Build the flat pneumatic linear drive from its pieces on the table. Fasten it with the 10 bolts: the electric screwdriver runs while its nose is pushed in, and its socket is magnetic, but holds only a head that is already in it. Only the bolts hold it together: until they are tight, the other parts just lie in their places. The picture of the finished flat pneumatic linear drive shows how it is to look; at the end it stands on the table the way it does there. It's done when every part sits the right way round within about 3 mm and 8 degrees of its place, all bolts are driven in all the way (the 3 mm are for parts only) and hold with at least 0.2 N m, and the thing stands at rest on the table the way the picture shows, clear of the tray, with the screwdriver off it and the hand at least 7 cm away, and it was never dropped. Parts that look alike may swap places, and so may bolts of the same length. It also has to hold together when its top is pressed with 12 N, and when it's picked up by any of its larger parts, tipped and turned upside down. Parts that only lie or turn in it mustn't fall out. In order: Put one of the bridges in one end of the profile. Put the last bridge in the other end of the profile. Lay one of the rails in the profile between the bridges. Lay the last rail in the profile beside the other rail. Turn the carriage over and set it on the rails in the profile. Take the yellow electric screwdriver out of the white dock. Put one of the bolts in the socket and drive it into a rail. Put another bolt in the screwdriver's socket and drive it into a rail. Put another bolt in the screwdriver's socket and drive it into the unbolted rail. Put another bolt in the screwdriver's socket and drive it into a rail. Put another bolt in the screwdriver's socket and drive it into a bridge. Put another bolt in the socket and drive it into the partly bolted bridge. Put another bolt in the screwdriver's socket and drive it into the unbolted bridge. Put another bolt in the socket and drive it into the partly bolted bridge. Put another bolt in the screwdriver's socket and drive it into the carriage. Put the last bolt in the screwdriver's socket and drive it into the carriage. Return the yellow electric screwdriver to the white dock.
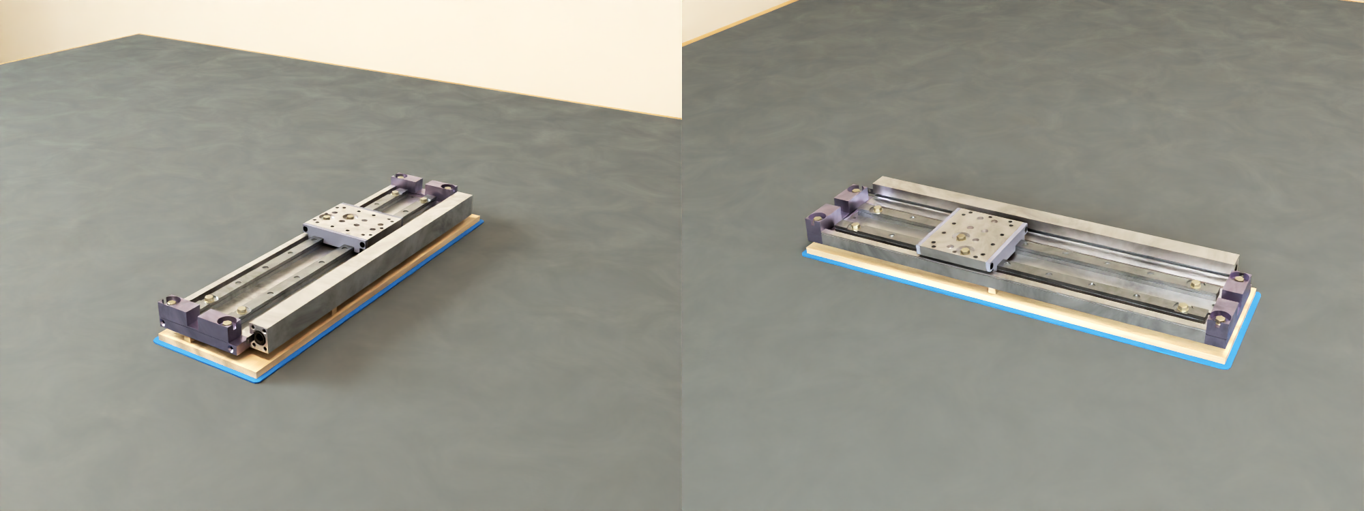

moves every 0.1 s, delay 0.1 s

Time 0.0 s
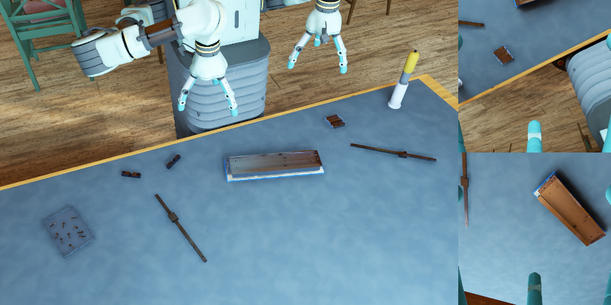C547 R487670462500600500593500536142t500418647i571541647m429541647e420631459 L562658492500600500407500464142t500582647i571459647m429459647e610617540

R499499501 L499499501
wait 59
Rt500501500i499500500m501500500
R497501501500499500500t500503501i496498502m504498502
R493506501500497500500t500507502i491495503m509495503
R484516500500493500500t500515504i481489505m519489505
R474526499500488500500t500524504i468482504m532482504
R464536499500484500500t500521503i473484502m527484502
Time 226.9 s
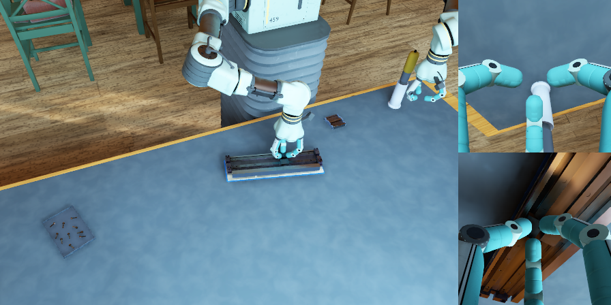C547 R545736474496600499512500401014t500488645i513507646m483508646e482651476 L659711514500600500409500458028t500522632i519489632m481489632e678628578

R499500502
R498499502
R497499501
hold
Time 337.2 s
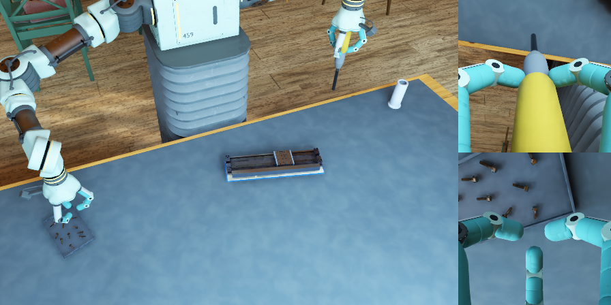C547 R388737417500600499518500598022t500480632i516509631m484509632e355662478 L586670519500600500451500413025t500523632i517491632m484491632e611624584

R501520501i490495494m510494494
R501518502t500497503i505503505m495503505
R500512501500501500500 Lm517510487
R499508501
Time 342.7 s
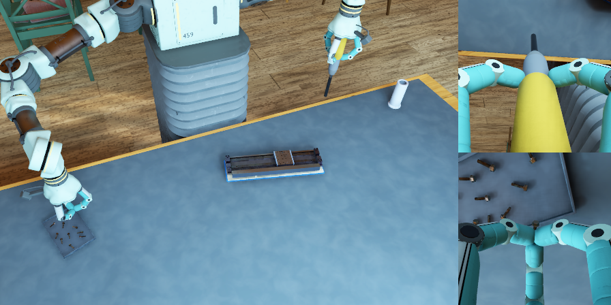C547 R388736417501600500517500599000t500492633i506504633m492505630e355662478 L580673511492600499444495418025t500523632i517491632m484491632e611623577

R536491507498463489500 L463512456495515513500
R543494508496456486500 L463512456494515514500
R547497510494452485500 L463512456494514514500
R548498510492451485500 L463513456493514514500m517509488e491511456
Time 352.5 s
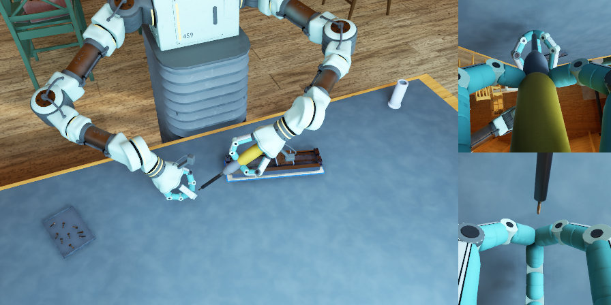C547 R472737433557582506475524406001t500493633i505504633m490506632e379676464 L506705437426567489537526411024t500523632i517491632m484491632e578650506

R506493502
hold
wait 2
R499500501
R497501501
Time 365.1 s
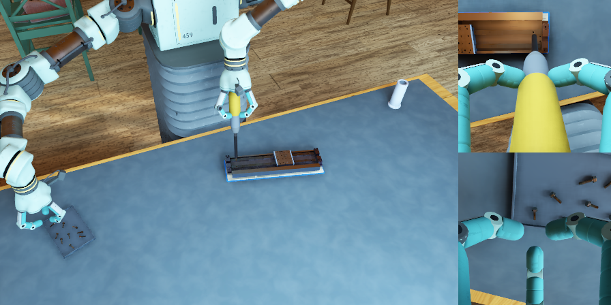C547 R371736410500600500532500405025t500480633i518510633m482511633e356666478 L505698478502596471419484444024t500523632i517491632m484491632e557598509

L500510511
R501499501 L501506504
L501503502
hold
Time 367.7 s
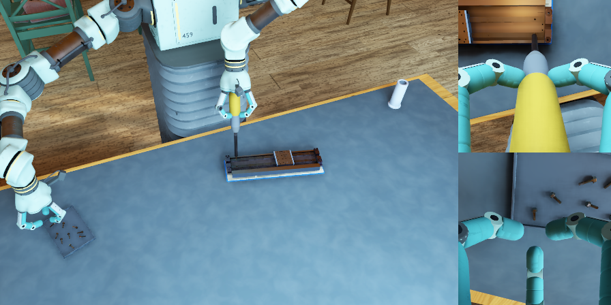C547 R371736410500600500532500405025t500480633i518510633m482511633e356666478 L505703482502596471419484444024t500523632i517491632m484491632e557601507

L498498502
L502498503i480514483
L504499504
hold
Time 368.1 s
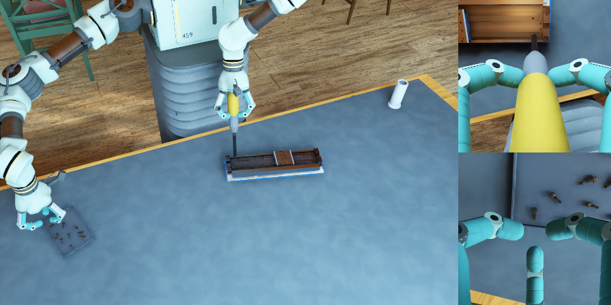C547 R371736410500600500532500405025t500480633i518510633m482511633e356666478 L504703482502596471419485444024t500523632i517491632m484491632e556601507

L501499501501500500500i480514481
L501497495504500501500i479514481
L501496490508500501500i479514482
L502495486510500501500i480514482
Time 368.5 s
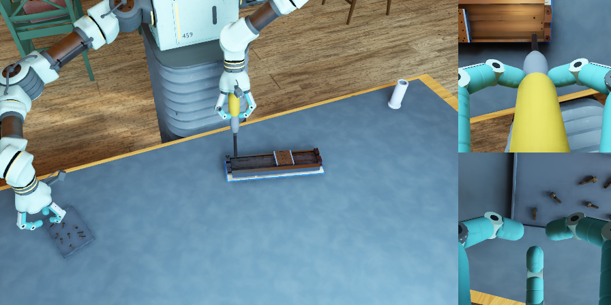C547 R371736410500600500532500405025t500480633i518510633m482511633e356666478 L504703481501597474419486443024t500523632i517491632m484491632e557601507

L502496485511500501500
L502496484511500502500
L502497484511500502500i479514481
L503497485511500501500
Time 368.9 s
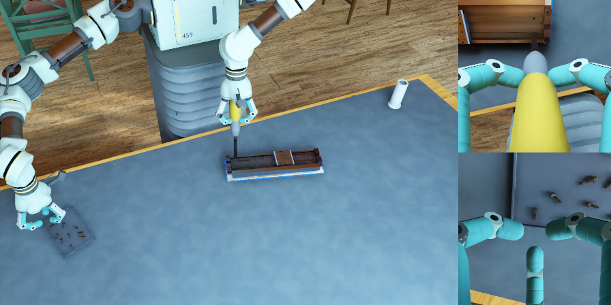C547 R371736410500600500532500405025t500480633i518510633m482511633e356666478 L505702475500599488419493442024t500523632i517491632m484491632e558603507

L502498486510500501500i480514482
R500498502 L501498491
L501499497
L501498501500500500500
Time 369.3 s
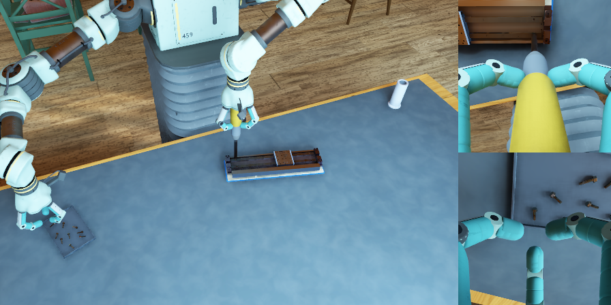C547 R371736410500600500532500405025t500480633i518510633m482511633e356666478 L505702471499600499419498441024t500523632i517491632m484491632e558607504

hold
hold
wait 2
L500499501
L500501502
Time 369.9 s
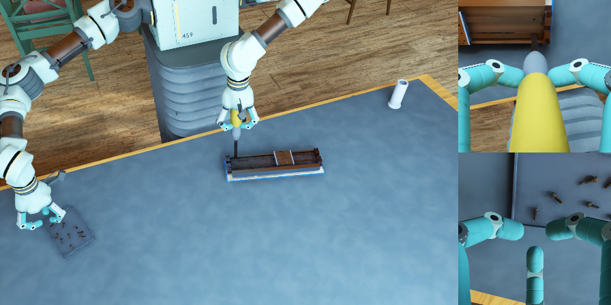C547 R371736410500600500532500405025t500480633i518510633m482511633e356666478 L505702471499600499419498441024t500523632i517491632m484491632e558607504

L500503502
L501505502
L501505501t501485489
Lt501485489
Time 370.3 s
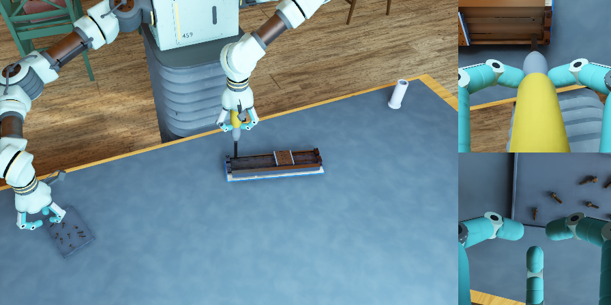C547 R371736410500600500532500405025t500480633i518510633m482511633e356666478 L505703471499600499419498441024t500523632i517491632m484491632e558608504

hold
L501503502t501485490i480514483
Lt501485490
Lt501485490
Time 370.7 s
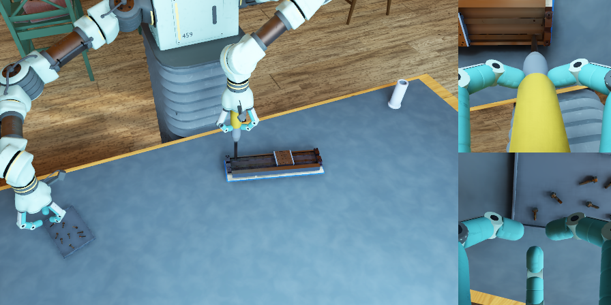C547 R371736410500600500532500405025t500480633i518510633m482511633e356666478 L505704471499600499419498441024t500523632i517491632m484491632e558608503

L501503502t501485490
Lt501485490
Lt501485490
Lt501485490
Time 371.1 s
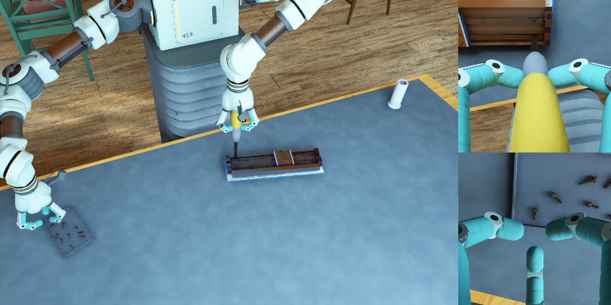C547 R371736410500600500532500405025t500480633i518510633m482511633e356666478 L505704471499600498419498441024t500523632i517491632m484491632e558608503

Lt501485490
Lt501485490
L500503502t501485490e507515496
R501501501t500501500 Li480515482
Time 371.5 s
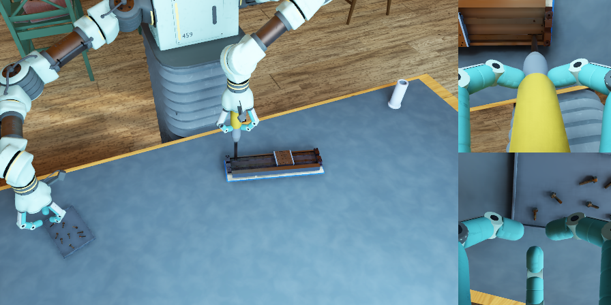C547 R371736410500600500532500405025t500480633i518510633m482511633e356666478 L505704471499600499419498441024t500523632i517491632m484491632e558608503

R501506501 Lt501485490i481514483
R501513500i498499499m502498499 L501503502
R500519500t500503498i495497497m505497497 Li480515483
R500520501t500506497i492495495m509495495 Lt501485490i480515482
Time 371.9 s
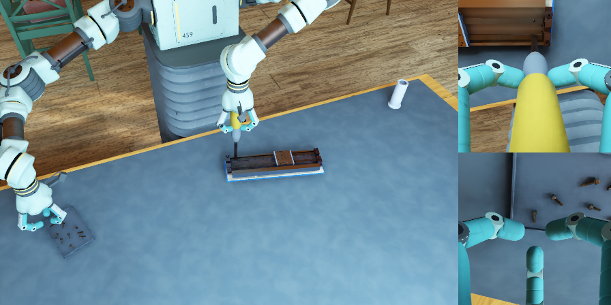C547 R371738410500600500532500405024t500480633i517510633m483510633e357667478 L505705471499600499419498441024t500523632i517491632m484491632e560611503

R499517502t500506497i492495495m508495495 L501504502
R500511502t500499501i503501502m497502502 Li481514483
R500507502t500496503i505503504m494503504
R501503501 Li480515483
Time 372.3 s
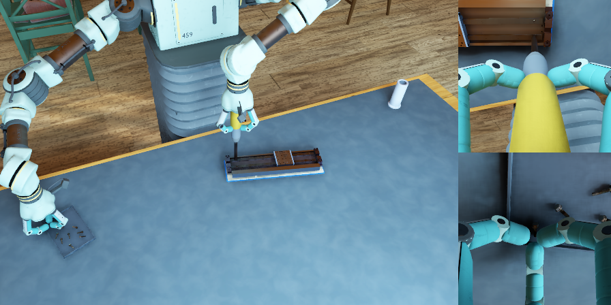C547 R371745410500600500532500405009t500485630i510506629m490506629e358671478 L505705471499600499419498441024t500523632i517491632m484491632e560611503

Rm494504505 Li480515482
R500503501500499500500m494504505
Rt500504501i496498500m500501504 L500504501
hold
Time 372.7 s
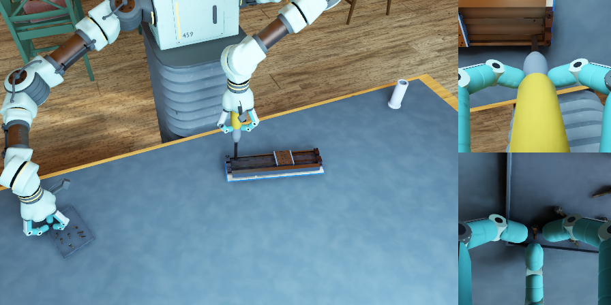C547 R371745410500600499533499405015t500483631i515509632m488506629e358671477 L506705471499600498419498441024t500523632i517491632m484491632e560612503

R500503501t500504501i496498500m501500503 Li480514483
R501503501500500500500t500504500i496498500m501500503
Rt500504500i496498500
Rt500504500i496498500m501500504 L500504502
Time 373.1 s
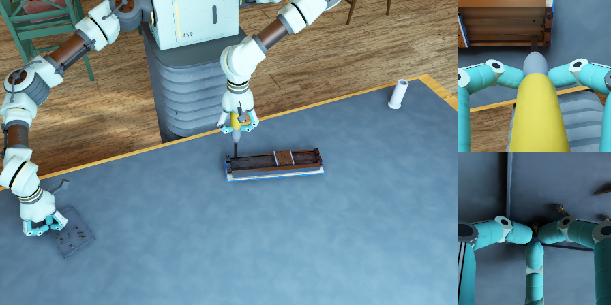C547 R371745409500600499533499406007t500489632i511506632m491505629e358671477 L505705471499600498419498441024t500523632i517491632m484491632e560612503

R502502503t500504500i496498500
R502500503t500504501i496497501m501500504
R502498503t500504500i496497500
R502494502t500500499i500500499m502499502
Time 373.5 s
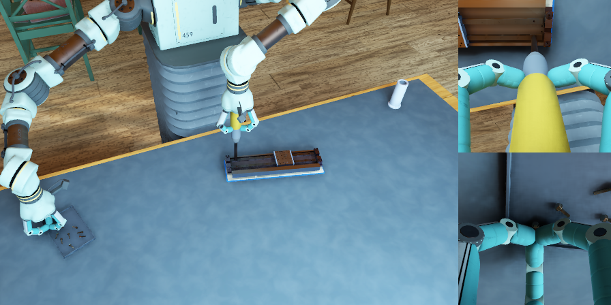C547 R371745409500600499533499406000t500493633i507505633m493504630e358671478 L505705471499600498419498441024t500522632i517491632m484491632e560612503

R501489501
R501482500m504498501
R500479501t500505497i495497496m502499498
R501482502t500507496i492495495m504498496
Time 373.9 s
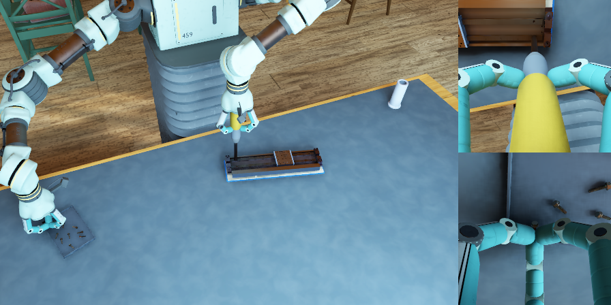C547 R371742409500600499533499406000t500492633i508505633m494504632e358669478 L505705471499600499419498441024t500522632i517491632m484491632e560612503

R500487502t500506497i493496496 L501503502
Ri494496496m503498497 L501504502
Rt500504497m503498498
hold
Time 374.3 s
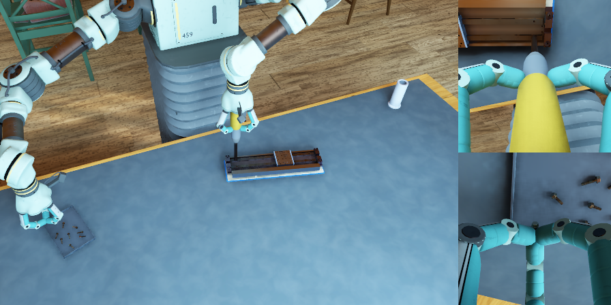C547 R371737409500600499533499406000t500493633i507505633m494504632e356667478 L505706471499600498419498441024t500522632i517491632m484491632e560612503

Li480515483
Li483519482m519504489
Li484516485
hold
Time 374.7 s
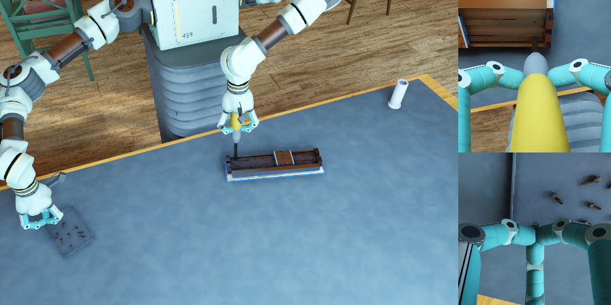C547 R371738409500600499533499406000t500493633i507505633m494504632e356667478 L506706471499600498420498441024t500523632i516490632m482492632e560612503

L500504502i483515484
hold
hold
hold
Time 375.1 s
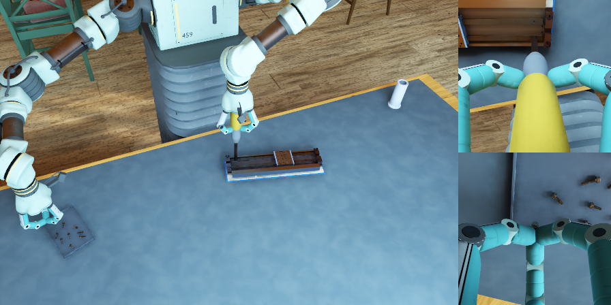C547 R371738409500600499533499406000t500493633i507505633m494504632e356667478 L505706471499600498419498441024t500522632i516490632m483492632e560612503

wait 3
Lm516506489
hold
hold
Le503511497
hold
hold
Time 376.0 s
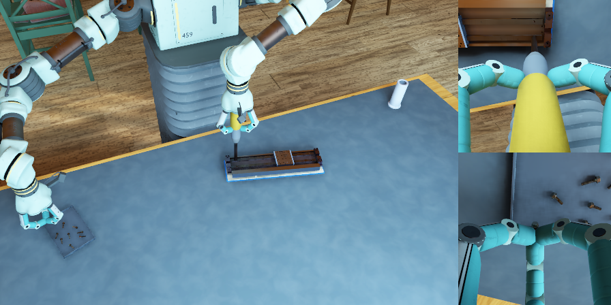C547 R371738409500600499533499406000t500493633i507505633m494504632e357667478 L505706471499600498419498441024t500522632i516490632m483491632e560612502

hold
Li482516483
hold
Li483516484
hold
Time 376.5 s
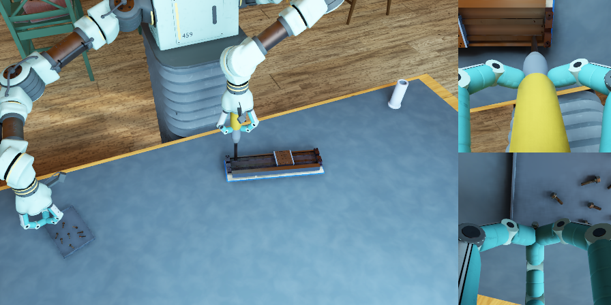C547 R371738409500600499533499406000t500493633i507505633m494504632e357667478 L505706471499600499419498441024t500522632i516491632m483491632e561614502

hold
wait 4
R501497501
R503494501500498500500
R505490502500494499500
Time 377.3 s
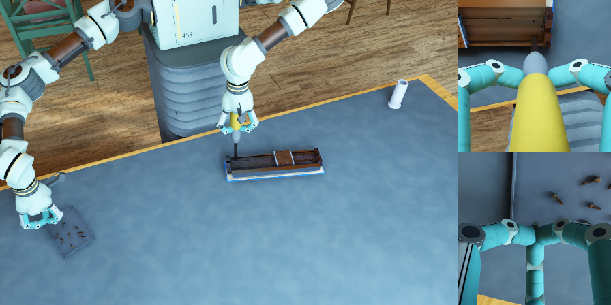C547 R371737409500600499533499406000t500493633i507505633m494504632e357667478 L505706471499600499419498441024t500522632i517491632m484491632e561614502

R510487504499485498500
R516487505499475496500
R523490507498463494500
R528494507498456493500
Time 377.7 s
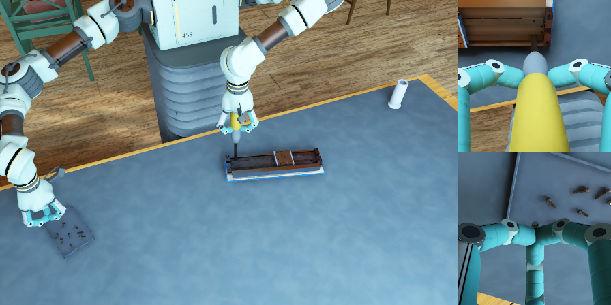C547 R374734410503600499548498412000t500493633i507505633m494504632e355665479 L505706471499600499419498441024t500522632i517491632m484491632e561614502

R531497508497451492500
R533499508496450492500
R533500508494450492500
R533499508493451492500
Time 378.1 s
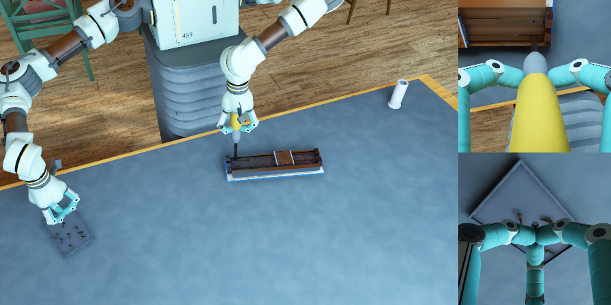C547 R385733412512599500588489454000t500493633i507505633m494504632e355665479 L505706471499600499419498441024t500522632i517491632m484491632e561614502

R532499508492451492500
R532498508491451491500
R532498508489451491500 Lm516506490
R532498508488451491500
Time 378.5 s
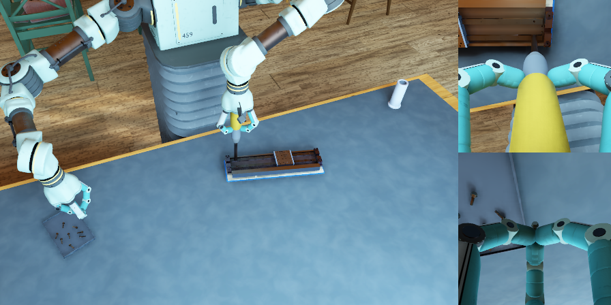C547 R397733415522598501596478515000t500493633i507505633m494504632e356666478 L505706471499600499419498441024t500522632i517491632m484491632e561614502

R531498507487451491500
R531498507486452491500
R531498507485452491500
R532499508483453491500
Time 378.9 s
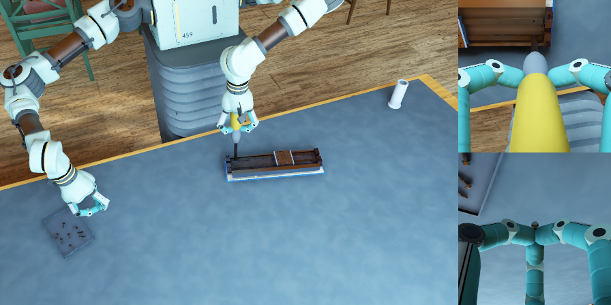C547 R409733417532595502566476571000t500493633i507505633m494504632e357667477 L505706471499600499419498441024t500522632i517491632m484491632e561614502

R532499509482453491500 L501503502
R533499509481454490500 L501501502
R532499509480454490500 L501497502i482516483
R532499508478455490500 L500491502
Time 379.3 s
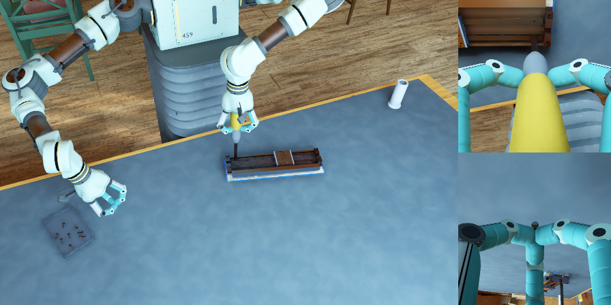C547 R421733420541591503512491599000t500493633i507505633m494504632e359669476 L505706471499600499419498441024t500523632i517491632m484491632e561613502

R531498508477456490500 L501481501500501501500
R532498509476456490500 L502472499499502503500i481516481
R531498510475457490500 L504466493497504506500t501484489i481515482
R531498510474457489500 L507473488495507511500i482515483
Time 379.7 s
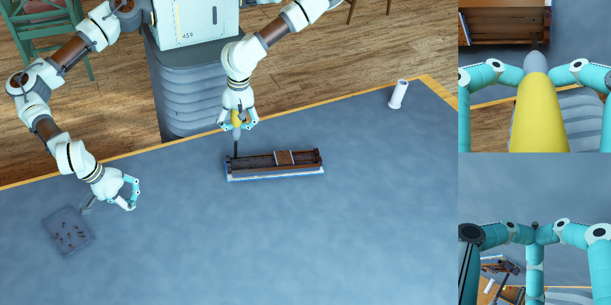C547 R433733422550587504458520588000t500493633i507505633m494504632e361671476 L506700470497600499419497442024t500523632i517492633m484491632e562611504

R530498509473458489500 L511485479494510516500
R532499508473458489500 L514495472492512520500i481515483
R532500508471459490500 L515501469491514523500i480515482
R532500508470460489500 L516504468491514524500
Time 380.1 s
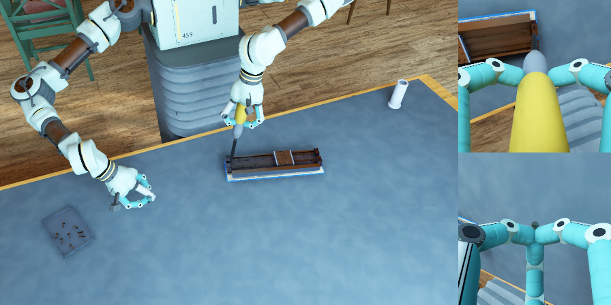C547 R444732425558581505426551543000t500493633i507505633m494504632e363675474 L508694463479598493415479452024t500523632i518492633m485491632e573615509

R532500508469461489500 L517505468490515524500
R533499508468462489500 L517506468490514524500i481514483
R533498508467463489500 L516506468490514524500
R532498507466464488500 L513507469490514523500
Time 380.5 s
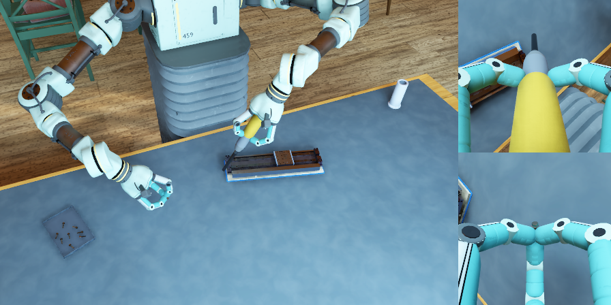C547 R456733428566575506427566482000t500493633i507505633m494504632e367679473 L513696451450586490419449472024t500523632i518492633m485491632e584633513

R532499507466465488500 L505511472491512520500i480514482m514507489
R530500506467467489500 L495515477493510516500
R526504507471472491500 L484519484495507510500t501485489
R519507506477478493500 L479520491497504505500t501485489
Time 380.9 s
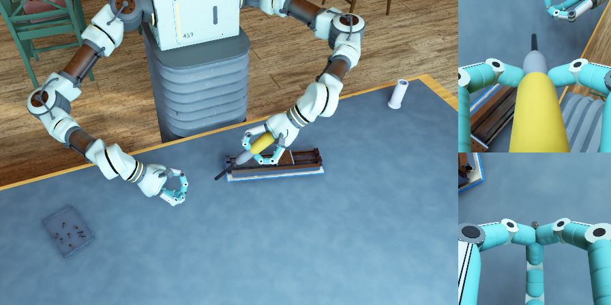C547 R468733430573568507456554428000t500493633i507505633m494504632e372684472 L515700440428569491432427489024t500523632i518491633m485491632e583650510

R512509505485486495500 L480516497t501485489m515508489
R507507503492493497500 L486510500499500501500t501485489
Lt501485489
R501500502499499500500 L498500502t501485489
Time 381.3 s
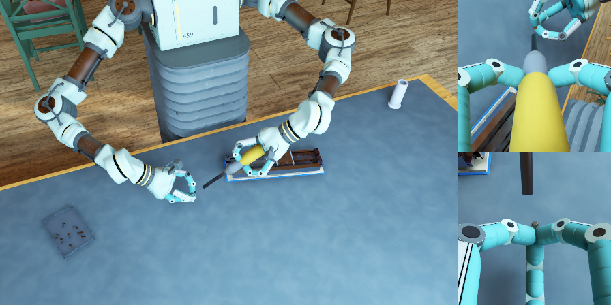C547 R474736431576564508477539411000t500493633i507505633m494504632e375687472 L508706437424565492435424494024t500523632i517491633m484491632e578657507

Lt501485489i480514482
Lt501485489
Lt501485489
Lt501485489
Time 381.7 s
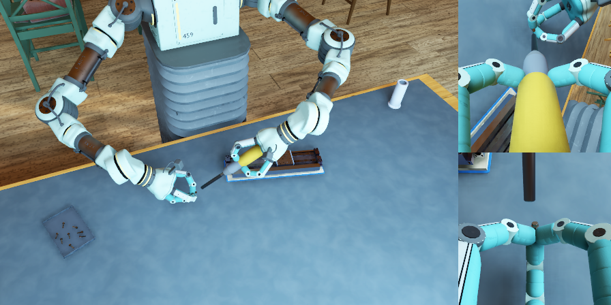C547 R474736431576564508478538410000t500493633i507505633m494504632e375688472 L507707437424565492436424494024t500523632i517491633m484491632e578657507

Lt501485489
Lt501485489
Lt501485489
Lt501485489
Lt501485489
Lt501485489
Lt501485489
Lt501485489m514508489
Lt501485489
Lt501485489i479514481
Lt501485489
Lt501485489m515508489
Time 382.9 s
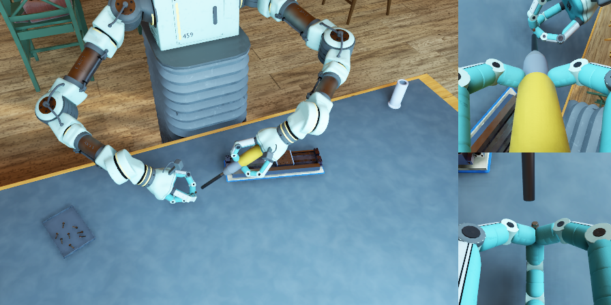C547 R474736431576564508478538410000t500493633i507505633m494504632e375688472 L507707437424565492436424494024t500523632i517491632m484491632e578657507

R503497503 Lt501485489
R506494505 Lt501485489
R508492506 Lt501485489
R509491506 Lt501485489
